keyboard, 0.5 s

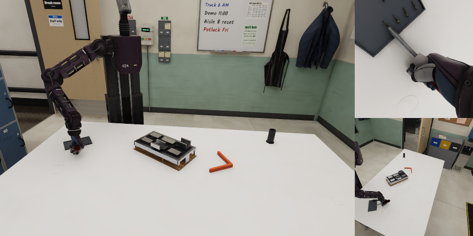R -550 657 959, -45 71 -54, 70 66 28, 0, tips 31 55 85, 16 29 61, 5 27 61, -7 23 58, -17 23 58. Base. Camera 671, 1 41 91, 100 -2 0

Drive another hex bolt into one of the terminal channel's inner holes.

> a7 w8 e1
